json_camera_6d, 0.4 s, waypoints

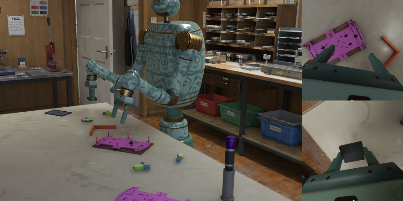R -400 -20 2489, -3 97 22, 34 22 -91, 62. L -165 89 1836, -32 94 8, -46 -23 86, 105. Base. Camera 626, 1 -97 -23
{"right": {"position": [-0.400, -0.020, 2.489], "rotation": [0.940, -0.048, 0.338, 0.340, 0.221, -0.914], "gripper": 0.062}, "left": {"position": [-0.165, 0.089, 1.836], "rotation": [-0.827, -0.237, -0.509, -0.463, -0.225, 0.857], "gripper": 0.105}, "base": [0.000, 0.000, 0.000]}

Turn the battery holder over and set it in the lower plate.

{"right": {"position": [-0.385, -0.013, 2.429], "rotation": [0.789, 0.182, 0.586, 0.563, 0.165, -0.810], "gripper": 0.052}, "left": {"position": [-0.188, 0.073, 1.879], "rotation": [-0.846, -0.384, -0.370, -0.153, -0.491, 0.858], "gripper": 0.094}, "base": [0.000, 0.000, 0.000]}
